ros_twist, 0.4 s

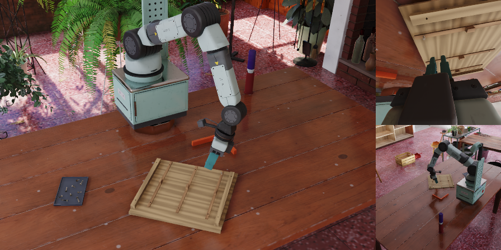R 447 19 69, -13 -31 -94, 76 -64 10, 14. Camera 1553 -698 1068, -73 42 -54, 48 88 2

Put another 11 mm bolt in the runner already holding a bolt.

twist: {linear: {x: -0.088, y: -0.214, z: 0.030}, angular: {x: 0.07, y: -0.50, z: -0.01}}
gripper: {position: 0.017}
